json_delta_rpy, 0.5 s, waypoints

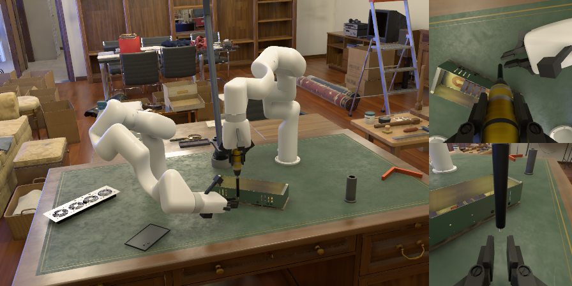R 510 -93 72, -26 91 -31, 96 28 0, 16. L 502 -61 250, 1 0 -100, -12 -99 0, 32. Camera 1867 -446 856, -91 20 -36, 23 97 -5

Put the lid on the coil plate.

{"right": {"position": {"x": -2.1, "y": -53.3, "z": 38.1}, "rotation": {"roll": -6.0, "pitch": 8.6, "yaw": -3.9}, "grip": 0.21}, "left": {"position": {"x": -52.2, "y": 37.3, "z": 10.8}, "grip": 0.00}}
